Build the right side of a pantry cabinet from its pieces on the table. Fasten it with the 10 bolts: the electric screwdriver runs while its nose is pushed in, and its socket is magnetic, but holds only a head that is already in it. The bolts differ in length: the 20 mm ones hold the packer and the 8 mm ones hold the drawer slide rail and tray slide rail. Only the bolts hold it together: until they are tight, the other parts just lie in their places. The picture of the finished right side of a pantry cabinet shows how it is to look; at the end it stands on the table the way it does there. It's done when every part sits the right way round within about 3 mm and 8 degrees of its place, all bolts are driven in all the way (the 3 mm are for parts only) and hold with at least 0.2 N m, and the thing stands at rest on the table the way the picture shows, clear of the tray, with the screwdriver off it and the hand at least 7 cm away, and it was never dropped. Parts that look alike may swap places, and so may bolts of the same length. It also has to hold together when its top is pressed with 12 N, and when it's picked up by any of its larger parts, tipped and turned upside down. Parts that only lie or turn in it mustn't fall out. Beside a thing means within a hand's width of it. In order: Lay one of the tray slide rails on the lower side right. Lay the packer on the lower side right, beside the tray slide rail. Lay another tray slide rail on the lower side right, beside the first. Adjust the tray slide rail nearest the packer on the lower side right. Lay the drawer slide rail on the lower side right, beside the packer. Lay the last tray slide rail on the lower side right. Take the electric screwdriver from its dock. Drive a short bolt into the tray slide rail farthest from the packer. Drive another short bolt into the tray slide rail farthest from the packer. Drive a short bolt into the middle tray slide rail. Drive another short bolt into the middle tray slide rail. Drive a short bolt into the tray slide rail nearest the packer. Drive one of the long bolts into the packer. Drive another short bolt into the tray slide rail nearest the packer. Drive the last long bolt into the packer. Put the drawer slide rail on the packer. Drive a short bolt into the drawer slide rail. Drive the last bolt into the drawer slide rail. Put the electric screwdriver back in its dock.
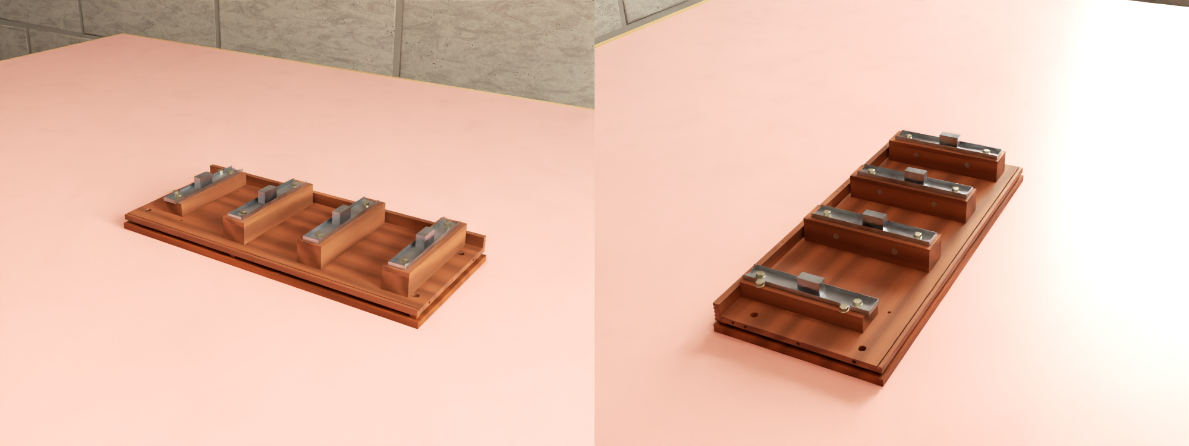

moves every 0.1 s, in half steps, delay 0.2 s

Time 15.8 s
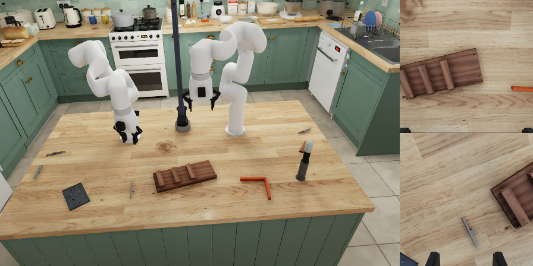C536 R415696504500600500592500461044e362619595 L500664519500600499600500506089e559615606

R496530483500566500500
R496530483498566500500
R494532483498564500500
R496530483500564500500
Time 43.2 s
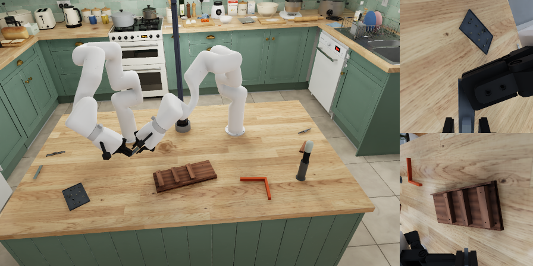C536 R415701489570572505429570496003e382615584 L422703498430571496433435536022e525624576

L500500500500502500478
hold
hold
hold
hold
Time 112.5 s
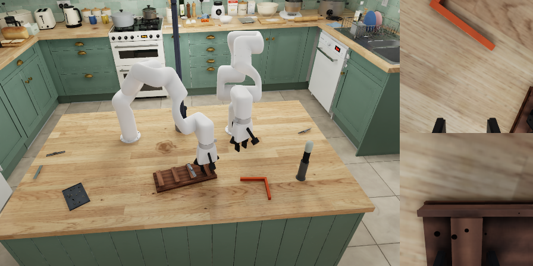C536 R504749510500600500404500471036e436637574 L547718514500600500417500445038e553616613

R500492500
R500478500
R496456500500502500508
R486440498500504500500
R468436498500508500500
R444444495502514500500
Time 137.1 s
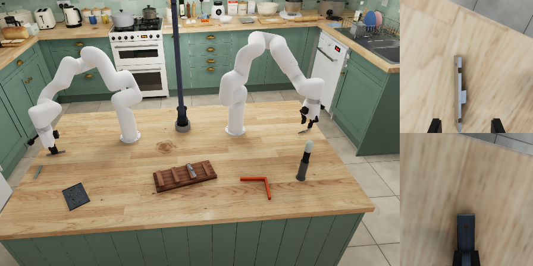C536 R283749555499600500468500595007e346634621 L658740589498600502544502410044e571619591

R525426475500476498500 L513508461523502511500
R541434459502464498500 L515508464523502511500
R559454447502452498500 L514508466519502510500
R566472442500442500500e502504512 L511510477513500506500
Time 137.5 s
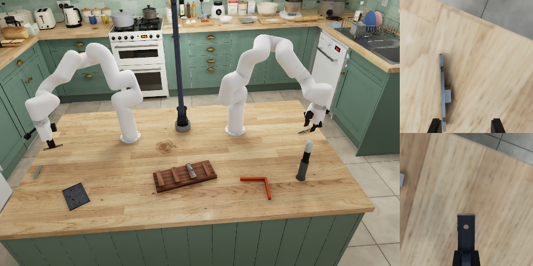C536 R288735550500600500453500588007e354630621 L661741582492598516542518411044e576623581

R574486439500436498500 L508508487
R574490437500434500500 L503502492
R579494435500432498500
R576498439500434500500e476512497 L500500500500500502500
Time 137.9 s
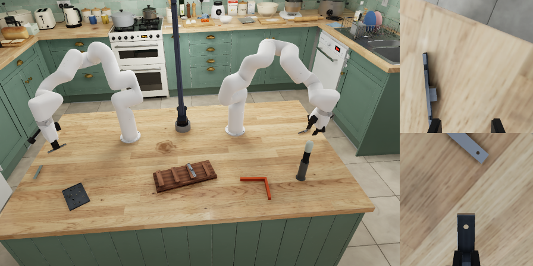C536 R300731539500600500425500566007e354630623 L662743579489597522542524412044e579625576

R574500439500436500500
R572500436500434500500
R571500434500434500500
R570502436500436500500e462512467
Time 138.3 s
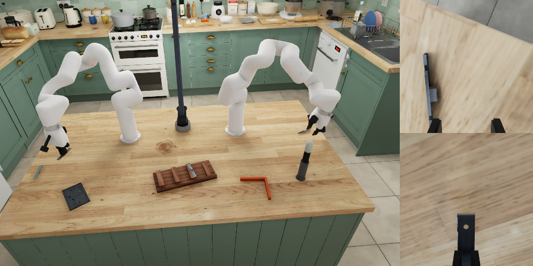C536 R318730525499600500402499517007e348632621 L662743579489597522541524412045e579626576

R575500435500434498500
R574498437500434498500
R573496434500434500500
R574500437500434500500
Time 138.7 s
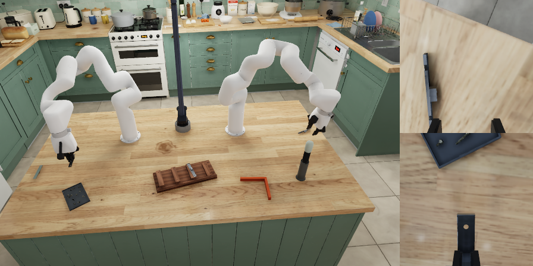C536 R332730512500600500404500471007e341634612 L662743579489597522541524412044e579626576

R576500437500434500500e469512438
R578502441500434500500
R579500447498436500500
R580498454498434500500
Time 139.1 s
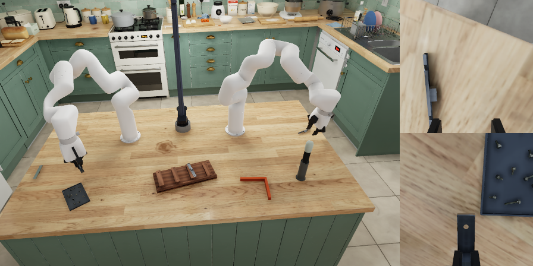C536 R346731501500600501424500435007e336635603 L662743579489597522541524412045e579626576

R585498462500434500500e483514443
R590496471500434500500
R595496480500434500500
R600496486500434500500
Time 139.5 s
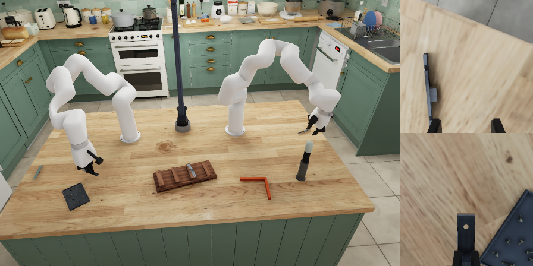C536 R365730491499600500467500406007e332639588 L662743579489597522541524412045e579626576

R599500498500434500500
R596502506500434498500e496514455
R599502512500434498500
R597500514500436500500
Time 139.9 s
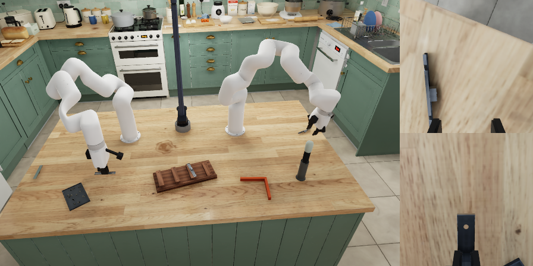C536 R386730490500600500515500401007e332640578 L662743579489597522541524412044e579626576

R597500514500434500500e509512447
R595500514500434500500
R595498512500436500500
R599494512500436498500
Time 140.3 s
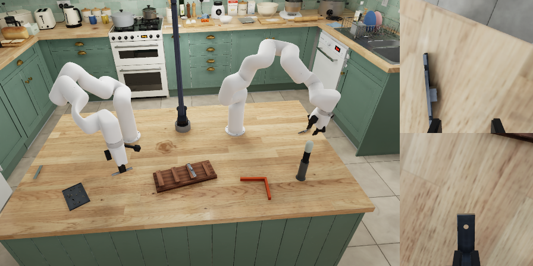C536 R405730493500600500558500419007e333643567 L662743579489597522541524412045e579626576

R599494512500434498500e528514435
R597498514500434500500
R599500512500434500500
R597500512500434500500
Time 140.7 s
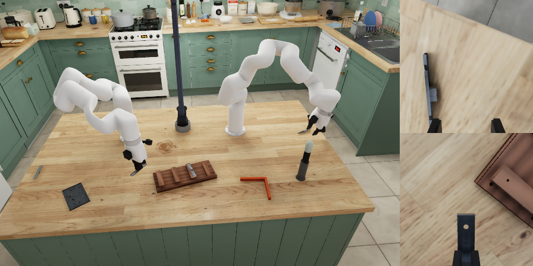C536 R426729496500600500589500454007e340645554 L662743579489597522541524412045e579626576

R594502510500436500500e548520435
R597502510500436498500
R597508512500440498500
R588512509498450500500
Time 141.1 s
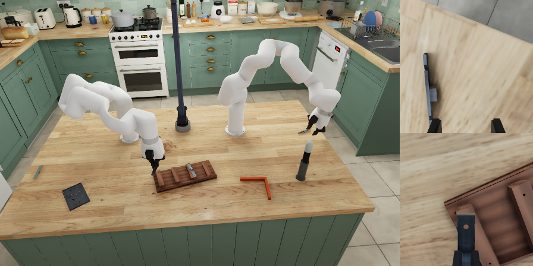C536 R446730499500600501600500499007e351648540 L662743579489597522542524412044e579626576

R575526511498464500500
R562538508498476498500
R536546504500488498500
R514540502
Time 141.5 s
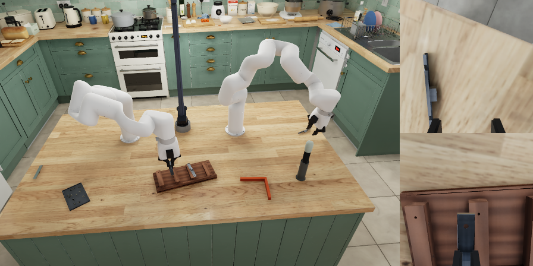C536 R462735501500600501596500528007e363652532 L662743579489597522541524412044e579626576

R502526498
R498512500500500500500
hold
hold
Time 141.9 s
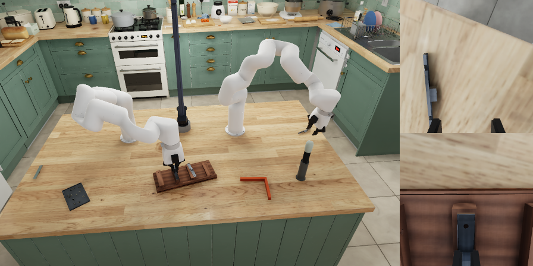C536 R464741501500600501596499529007e365654529 L662743579489597521541524412044e579626576

R500500500
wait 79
R500504500 L498490502496500498500
R498510498 L495476507493500495500
R498512498500500502500 L489466527485500492500
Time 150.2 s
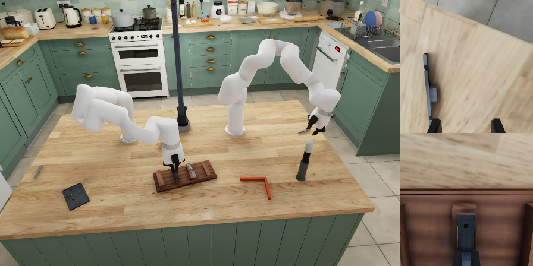C536 R464741501500600501596500529007e365654529 L662742579489597521541524412044e579625577

R498508498 L476470547475500489500
R500504500 L467476570464498483500
L462486576456500478500
L458502581451500476500
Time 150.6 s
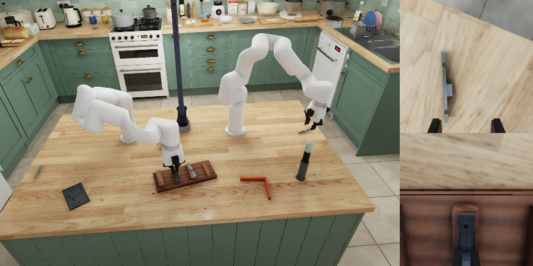C536 R463743500499600500596501529007e365654529 L658736587497600504543505410045e570618592

L459514584449500475500
L463532570454500480500
L473546555462498483500
L484548532473500487500
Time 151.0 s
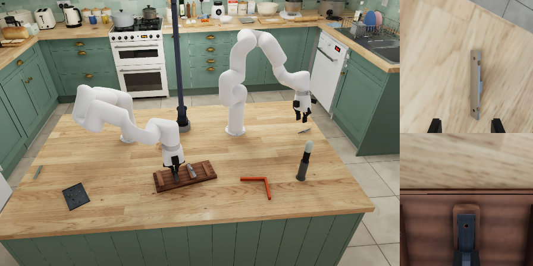C536 R463743500499600500596501529007e365654529 L650738603513595471541468414045e561616606

L496540518483500488500e558514443
L503524504491500493500
hold
hold
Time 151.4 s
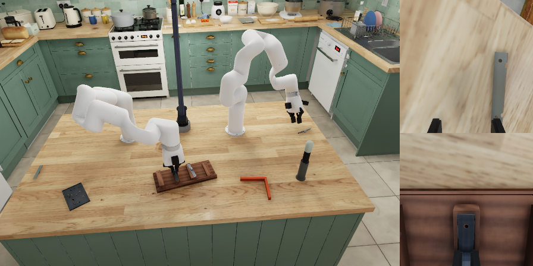C536 R463743500499600500596501529007e365654529 L648747607519589458538454420044e572618597

hold
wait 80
R500500500500500500514
R500500500500500500513
hold
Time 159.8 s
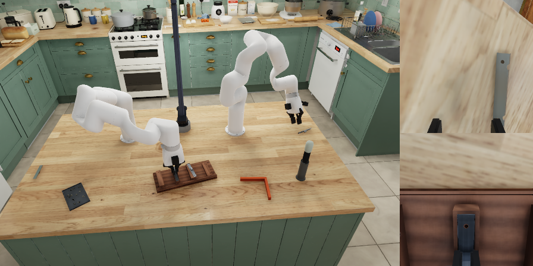C536 R463743500499600500596501529007e365654529 L648746608519589458538454420044e572618596

hold
hold
R500500500
hold
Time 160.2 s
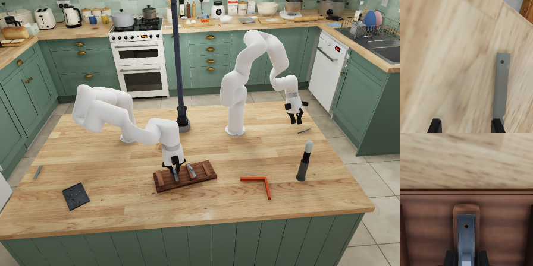C536 R463743500499600500596501529020e365654529 L648746608519589458538454420044e572618596

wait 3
R500500500500500500505
R500490500
R500476500
R500456498
R500442498500500500496
R502430498
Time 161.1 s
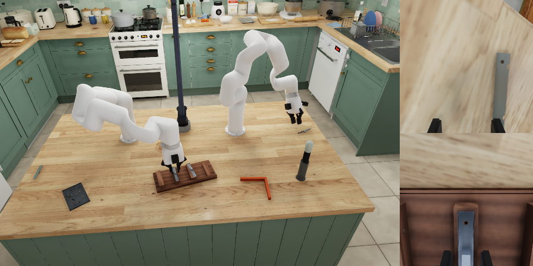C536 R463738500499600500596501529025e365653530 L648746608519589458538454420044e572618596

R500428500
R498440498e495488509
R500458500
R500480502
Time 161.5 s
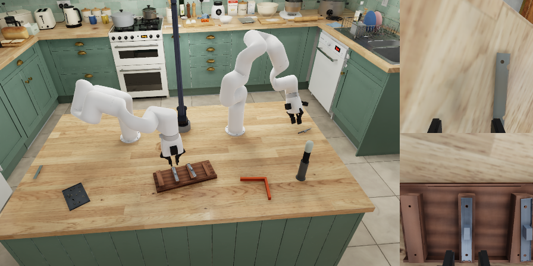C536 R463724500500600500596500530022e363648533 L648746608519589458538454420044e572618596

hold
hold
hold
hold
hold
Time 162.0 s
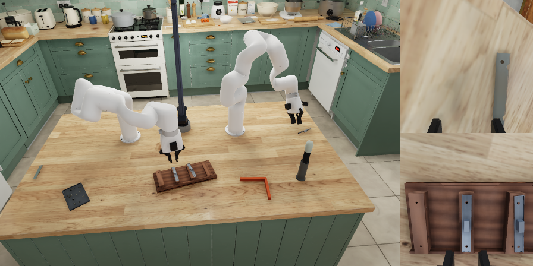C536 R463722500499600500596500529022e364648534 L648746608519589458538454420044e572618596

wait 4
R499488496498500498500
R495460489497502496500e489480521
R489418478491504491500e480456544
R487380476486504486500e477434570
R485352478482504484500e480420596
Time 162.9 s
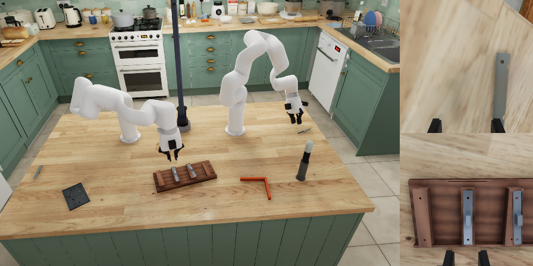C536 R462714498503600497596498528022e362644538 L648746608519589458538454420044e572618596

R493342495478500485500e497410619
R508350513475496491500e523408636
R532388534478492497500e560416636
R553440541485490506500e593430625
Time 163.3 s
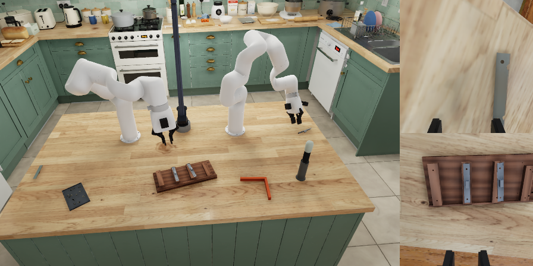C536 R461683497513597481596493529022e361626561 L648746608519588458538453420044e572618596

R572504539493488511500e624448604
R577570530504488517500e641472568
R570620517514490516500
R557650509520494515500e635510501
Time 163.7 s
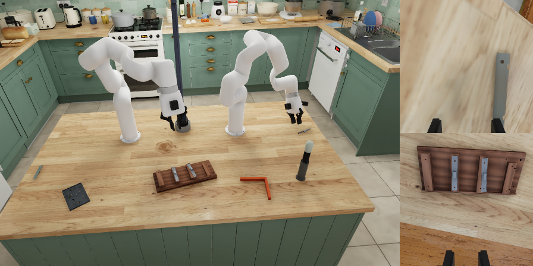C536 R474680504508597476593501537022e383616582 L648746608520589458538453420044e572618596

R538656503523498509500
R524646503526500505500e585526464
R510618501522502501500
R506576503514502498500
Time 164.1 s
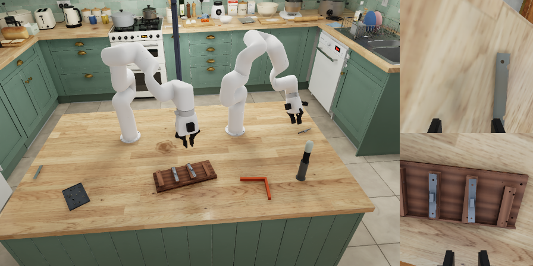C536 R483711506500600493592503540022e408619579 L648747608520589458538454420044e572618596

R504536500
R502510500502500498500
hold
hold
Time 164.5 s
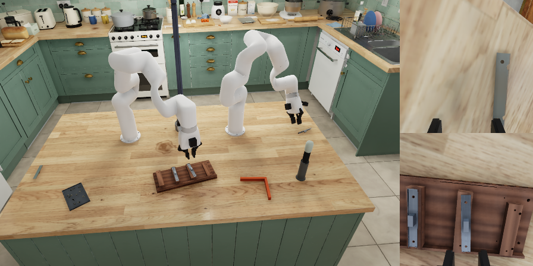C536 R484722506500600499592500539022e413622576 L648746608519589458538454420044e572618596

hold
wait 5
R500502500 L500498500
R500516502 L500484500
R498534504 L502468498500500500476
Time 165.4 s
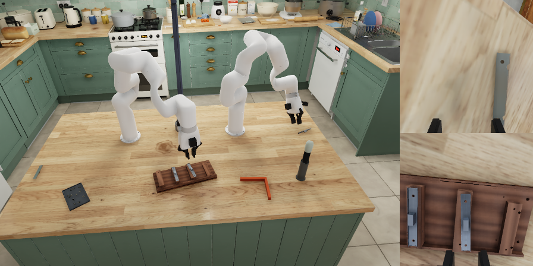C536 R484722506501600500592500539022e413622576 L648746608519589458538454420044e572618596

R498556504 L512456498502500502500
R500564500 L525458493505502509500
R502560502 L542466489509504521500
R502540500 L550482484514506532500
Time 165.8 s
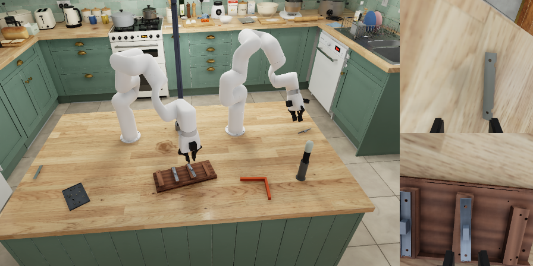C536 R484731507500600500592500539022e417624574 L651739607518589459539455419032e565616604

R500520500 L555492481519510545500
L555502483522510553500
L553506480522510553500
R500500500 L548514484518508547500
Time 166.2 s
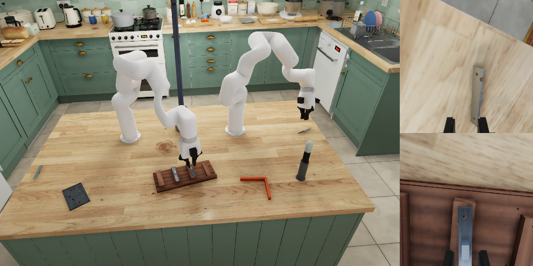C536 R484737507501600500592500539022e419625573 L661736604490595470544477413020e582624585

L544524485514506534500
L536534486507504523500
L519540490504502513500
L504538497
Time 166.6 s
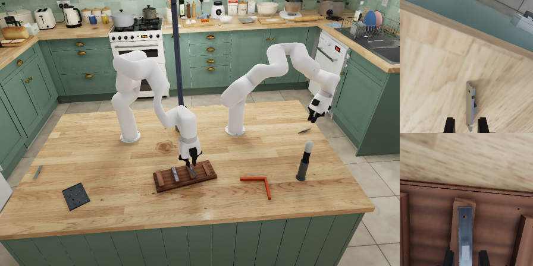C536 R484737507501600500592500539022e419625573 L670741600464592481543499410020e601640577

L498526500
hold
hold
hold
